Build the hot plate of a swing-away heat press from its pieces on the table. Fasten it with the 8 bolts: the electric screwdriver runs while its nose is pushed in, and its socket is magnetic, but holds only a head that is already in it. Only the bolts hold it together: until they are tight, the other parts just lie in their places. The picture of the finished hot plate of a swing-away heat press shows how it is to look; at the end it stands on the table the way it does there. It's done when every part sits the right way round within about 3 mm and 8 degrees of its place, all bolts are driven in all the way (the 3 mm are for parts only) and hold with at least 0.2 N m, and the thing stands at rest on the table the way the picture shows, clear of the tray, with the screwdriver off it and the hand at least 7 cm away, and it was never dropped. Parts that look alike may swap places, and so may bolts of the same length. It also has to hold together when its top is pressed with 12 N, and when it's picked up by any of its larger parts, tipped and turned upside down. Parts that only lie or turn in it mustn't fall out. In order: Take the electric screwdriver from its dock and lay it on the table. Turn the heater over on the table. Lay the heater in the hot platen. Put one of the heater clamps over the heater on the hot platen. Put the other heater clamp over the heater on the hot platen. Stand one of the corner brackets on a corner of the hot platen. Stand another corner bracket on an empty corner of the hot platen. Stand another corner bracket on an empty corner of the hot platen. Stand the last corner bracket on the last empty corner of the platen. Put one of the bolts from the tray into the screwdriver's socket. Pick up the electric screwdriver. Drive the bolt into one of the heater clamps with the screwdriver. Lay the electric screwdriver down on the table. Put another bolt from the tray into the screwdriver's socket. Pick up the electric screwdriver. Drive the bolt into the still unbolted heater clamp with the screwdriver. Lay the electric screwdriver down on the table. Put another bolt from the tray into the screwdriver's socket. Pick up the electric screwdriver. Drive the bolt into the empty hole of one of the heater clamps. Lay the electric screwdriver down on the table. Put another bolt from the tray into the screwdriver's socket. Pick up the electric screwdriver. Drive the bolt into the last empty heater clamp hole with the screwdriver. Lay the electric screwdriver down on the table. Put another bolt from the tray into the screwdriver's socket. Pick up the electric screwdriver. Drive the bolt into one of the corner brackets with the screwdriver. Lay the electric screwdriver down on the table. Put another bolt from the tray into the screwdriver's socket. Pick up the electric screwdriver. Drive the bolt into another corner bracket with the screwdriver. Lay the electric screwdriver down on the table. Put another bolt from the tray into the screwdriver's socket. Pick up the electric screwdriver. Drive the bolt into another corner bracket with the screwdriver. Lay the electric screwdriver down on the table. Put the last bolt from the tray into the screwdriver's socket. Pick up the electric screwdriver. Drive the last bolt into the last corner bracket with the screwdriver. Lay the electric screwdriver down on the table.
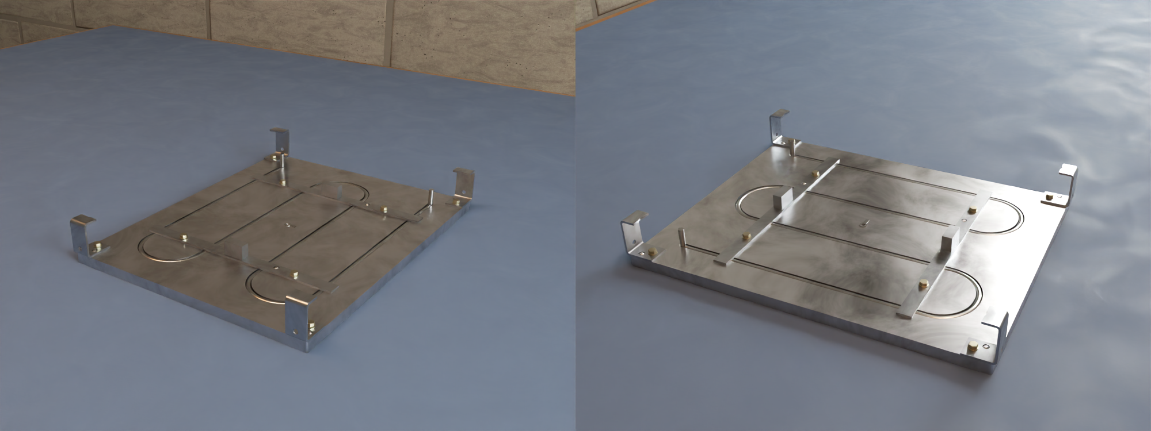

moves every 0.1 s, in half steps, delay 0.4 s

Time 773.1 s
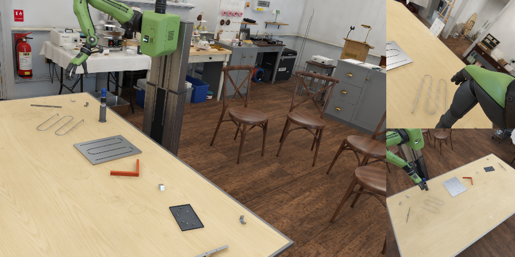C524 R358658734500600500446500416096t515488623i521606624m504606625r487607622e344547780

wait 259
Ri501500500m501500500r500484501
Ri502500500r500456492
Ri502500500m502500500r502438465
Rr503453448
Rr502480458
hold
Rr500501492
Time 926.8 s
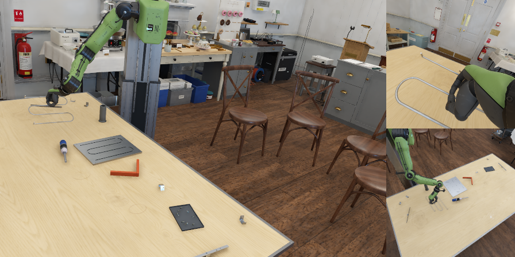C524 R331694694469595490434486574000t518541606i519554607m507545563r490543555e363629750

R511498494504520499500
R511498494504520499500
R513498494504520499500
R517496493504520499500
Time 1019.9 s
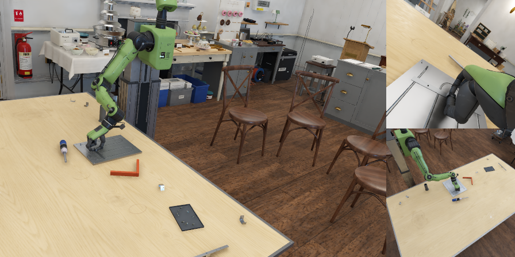C524 R407724641493600494421491439003t517533606i519556608m507545563r490543556e393664723

Rm500501504r500500504
Rm500501503r500500502
hold
hold
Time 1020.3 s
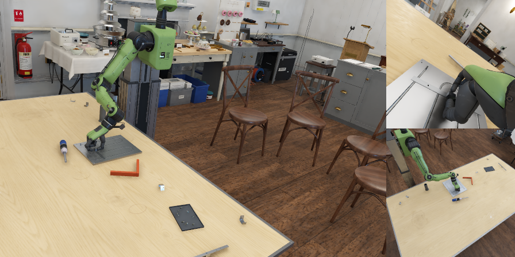C524 R407724641493600494421491439009t517529607i518563608m507542570r490540563e393664723

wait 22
Rt500503500i500497500
Rt501505500i501495500
hold
Rt500503500i500495500
Rt500497500i500495500
Ri501495500
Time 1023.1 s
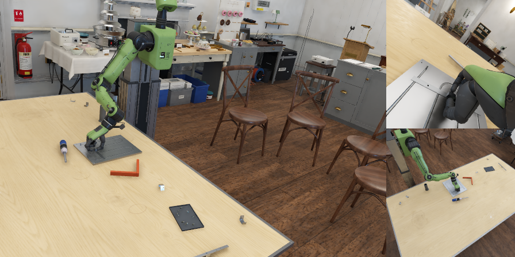C524 R407724641493600494421491439008t517531607i518563608m507543574r490540566e393664723

Rt500499499i500499499
Rt500505498i500497498m500500499r500500499
Rt501508497i501495497m500500497r500500497
Rt501508497
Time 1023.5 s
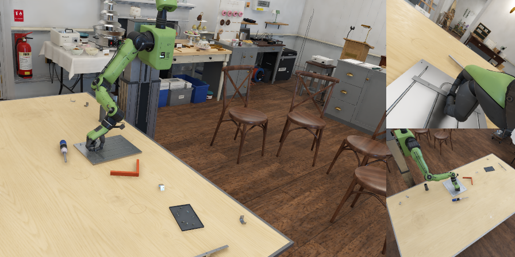C524 R407724641494600494421491439001t518535607i518557608m507543574r490540566e393664723

Rt501508496i501494497m500500497r500500497
Rm500500497r500500497
Rm500500497
Rt501508496m500500497r500500497
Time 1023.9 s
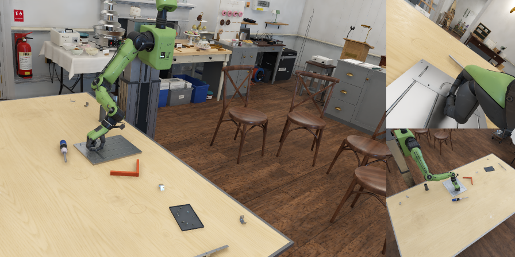C524 R407724641494600494421491439000t518534607i519554607m507544573r490540564e393664723

Rm500500497
Rm500500497r500501497
Rm500500497
Rr500501498
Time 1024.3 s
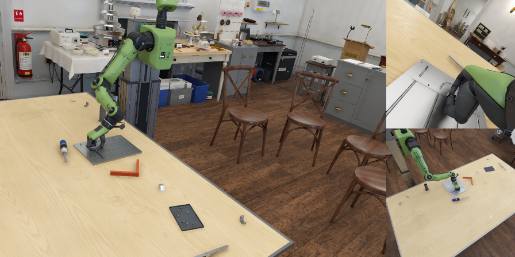C524 R407724641493600494421491439000t518534607i519554607m507544569r490540561e393664723

Rm500501498r500501499
Rr500501499
R500500500r500501499
R500496500
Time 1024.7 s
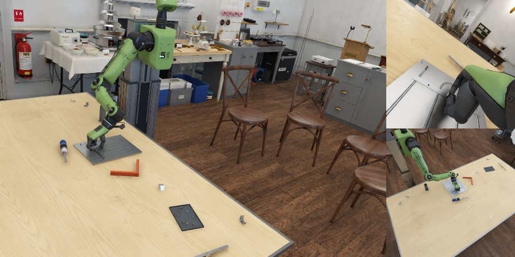C524 R407724641493600494421491439000t518534607i519554607m507544564r490541557e393664723

R500492500
R500488500500500502500t500508496i501494497
R502490500
R502494500
hold
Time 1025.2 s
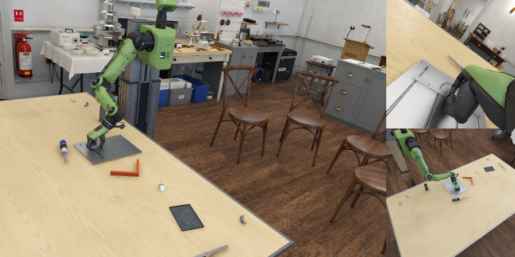C524 R407723641493600494421491439000t518535606i519554607m507545563r490543556e393664723

hold
Rt501507497
hold
hold
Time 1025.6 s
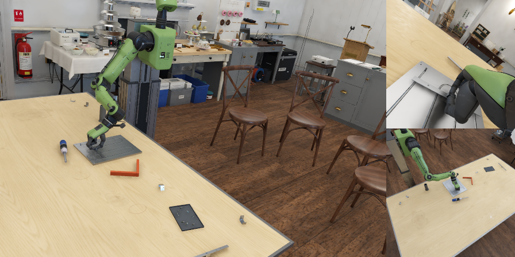C524 R407722641492600494421490439000t517535606i519554608m507545563r490543555e393663723

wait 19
R500500500498500500500
R500504500496500497500
R498508500495500495500
hold
R500502500
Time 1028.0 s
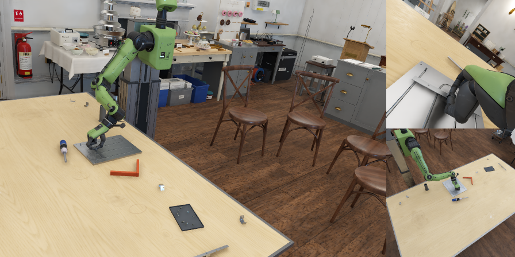C524 R407722641492600494421490439000t517536606i519554608m507545563r490543555e393663723

Ri501493496
hold
hold
hold
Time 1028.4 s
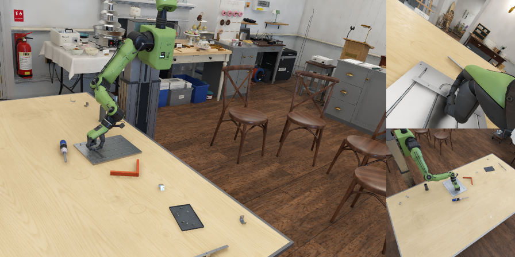C524 R407723641495599491421490439000t517536606i519554608m507545563r490543555e392663724

hold
hold
hold
hold
Rt502506497
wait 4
R502500502
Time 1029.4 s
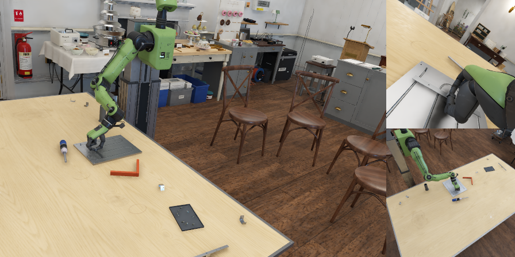C524 R407723641495599491421490439000t518536606i519554607m507545563r490543555e392663723

Rt500507497
hold
hold
hold
hold
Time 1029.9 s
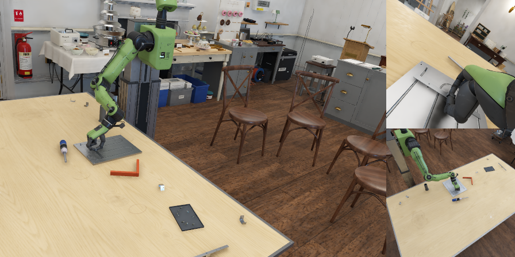C524 R407723641495599491421491439000t518535606i519554607m507545563r490543555e392663724

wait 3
R500498500498500500500
hold
Rt501506497
R500500500
hold
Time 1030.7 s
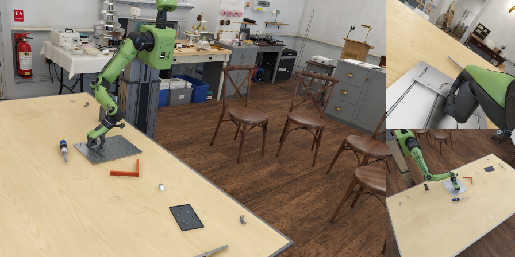C524 R407723641495599491421491439000t518536606i519554608m507545563r490543555e392663724

hold
hold
hold
R500500500
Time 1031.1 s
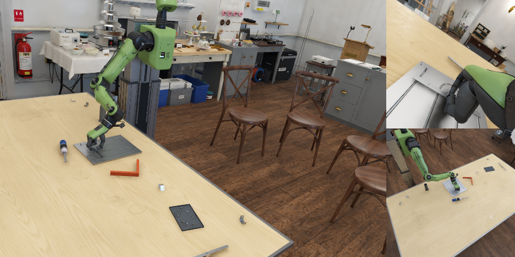C524 R407723641495599491421490439000t518535606i519554607m507545563r490543555e392663724

R500504500
R500506500502500500500
R502508500
hold
R500504500
Rt500507497i501494497
hold
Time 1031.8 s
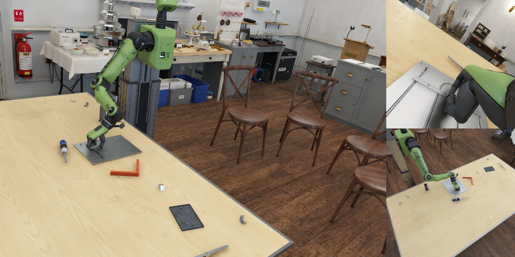C524 R407724641495600491421491439000t518535606i519554607m507545563r490543555e392663724

hold
hold
Rt501504498i501496498
Rt500501499i500499499
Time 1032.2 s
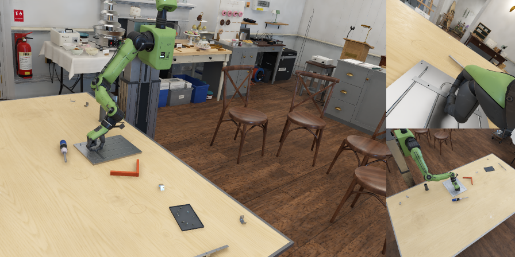C524 R407724641495600492421491439000t518537605i519553607m507545563r490543555e392664724

Rt500499500i500501500
Rt500497500i500502500
Rt500496500i499504500
Rt500495501i499506500m500500501r500500501
Rt500493502i499508500m500499505r500498505
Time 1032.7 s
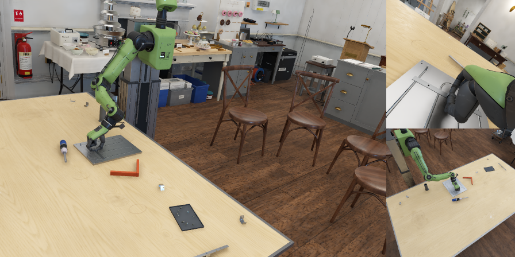C524 R407724641495600492421491439000t518537605i519553607m507545563r490543555e392664724

Ri499506501m500500506r500499505
Rt500494502m500500506r500499505
Rm499500506r500499505
Rm499499505r500499505
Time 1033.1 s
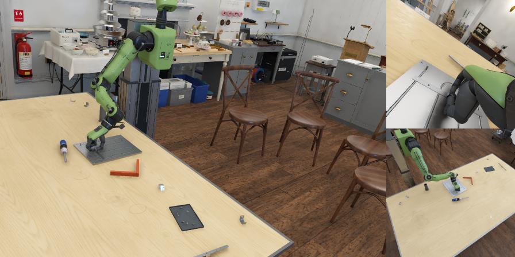C524 R407724641495600492421491439003t517534605i519557607m507545563r490543556e392664724

hold
hold
hold
hold
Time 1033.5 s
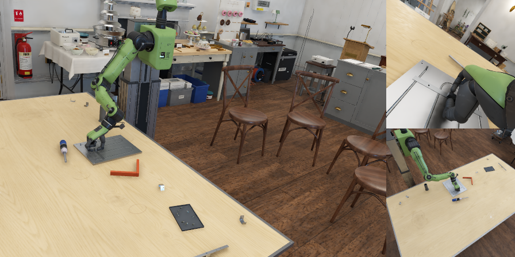C524 R407724641495600492421491439010t517529605i518563608m507544571r490541562e393664724

hold
Rt501498502
hold
hold
Rt501497503
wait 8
Rt502496502
hold
hold
hold
hold
hold
hold
hold
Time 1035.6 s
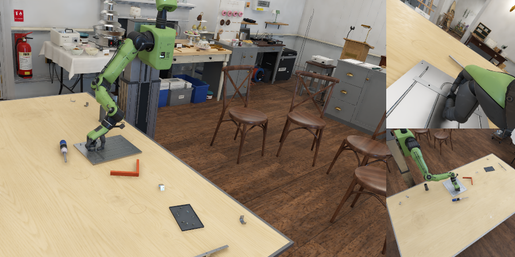C524 R407724641495600492421491439009t517529606i518563608m506543573r490540566e393664724

hold
R498496502t502497502
R498488500t502497501
R498474500497502504500
R498462498497502506500t499502499
R500462500497500506500t498503499
R500472500497500504500t498503499
R500484500
Rt500501500
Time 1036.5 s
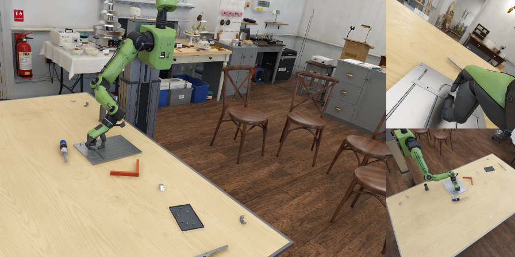C524 R407721641494599491421489440012t519527607i518563608m506543573r490540566e392663723

hold
hold
hold
hold
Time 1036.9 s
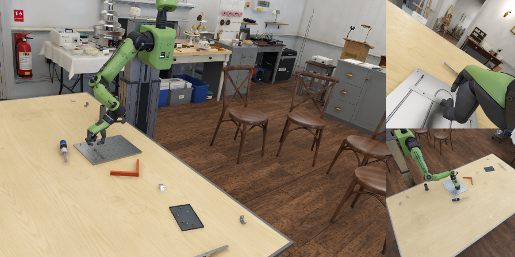C524 R407716641492599489421487440009t517530606i518563608m506543573r490540566e390661723

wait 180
R500496500
R500490500500500502500
R498486500
R500482500498500502500
R500484500
hold
hold
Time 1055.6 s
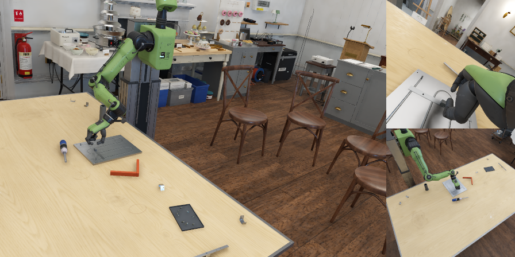C524 R407714641491599489421486440008t518530606i518563608m506543573r490540566e390661722

R500500500500500500500
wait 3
Rt500498504i500504505m500500504
Rt500488513i499515514m499503519
Rt502472518i500529517m499524542
Rt500467513i504535510m499547545
Rt499472503i506522502m501558529
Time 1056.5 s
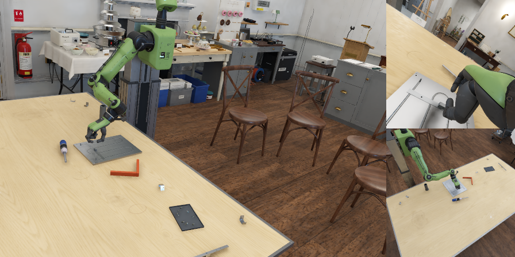C524 R407712640490599488421485440008t518530606i518563608m506543573r490540566e389660722

Rt497485498i506510498m501537508
Rt497492498i503503499m501520500
Rm501507500
hold
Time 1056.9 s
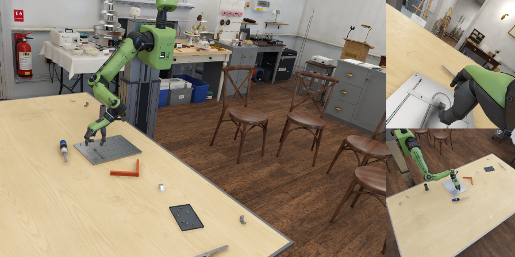C524 R407712640490599488421485440061t519504625i518595626m505564616r490540566e389660722

hold
hold
hold
hold
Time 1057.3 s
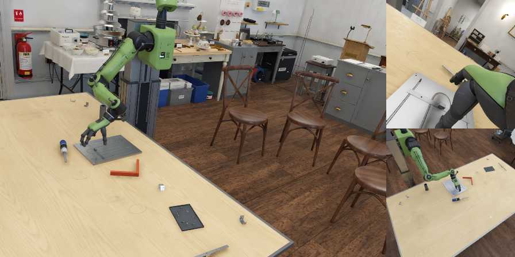C524 R407712640490599488421485440096t515488623i523602625m506605625r490540566e389660722

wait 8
R500496500
R500486500e502488498
R500472500e502472498
R500458500e502458500
R500448502e500448500
R500438502e500438500
R500434500e502432500
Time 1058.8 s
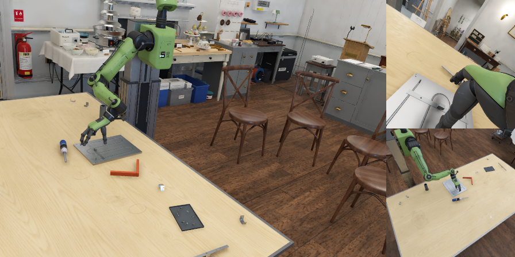C524 R407710640490599488421485440096t515488623i523603625m506606625r490540566e389659722

R500432500e504426501
R500434500502500498500e506424503
R498442502e507424505
R498454502e507432505
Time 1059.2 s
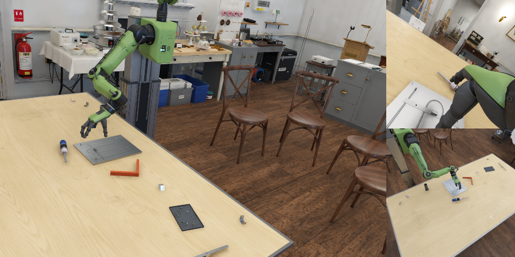C524 R407699640489599488421484440096t515488623i523603625m507606625r490540566e388649722

R498468502e507442507
R500484500e507460507
hold
R500498500
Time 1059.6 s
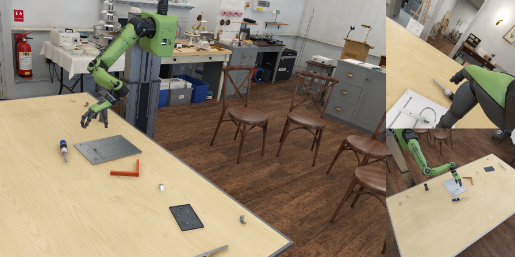C524 R407686640488598487421482441096t515488623i523603625m507606625r490540566e388638721

hold
hold
hold
hold
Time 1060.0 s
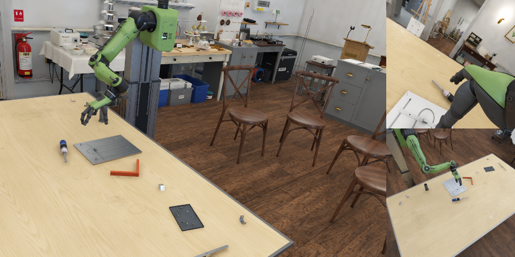C524 R407683640490599488421485440096t515488623i523603625m507606625r490540566e389631722

R494506499500494500500t500507502i500494501m500493500
R482518499498484502500t500512501i500489500m500488499
R468530499497474506500t500512501m500489500
R458534499497466506500t500511500i501495498m500488500
R457536501497464506500t500511500i501492499m500487500
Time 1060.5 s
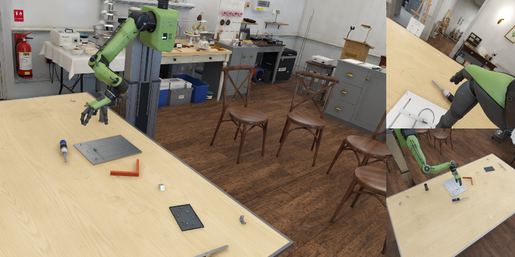C524 R407683640490599488421485440096t515488623i523603625m507606625r490540566e389631722

R459534503499462506500t500512500i500488500m500488500
R461532505501462506500t500503500i500498500m500499500
R460528509501462504500t501515499i499493500m500494499r500500499
R458526511503462505500t502529495i499486499m499486497r500500497
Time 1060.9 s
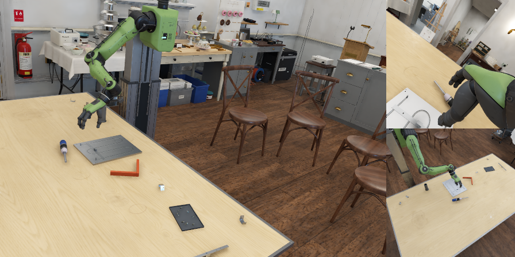C524 R400689640488598484435481426073t515503624i524591625m506590625r490540566e382628725

R457524515503464505500t503539489i498479497m499479495
R458524519506464503500t499491501i501502500m500502501r500500502
R458520521508464503500
R457518525508462503500t498475505
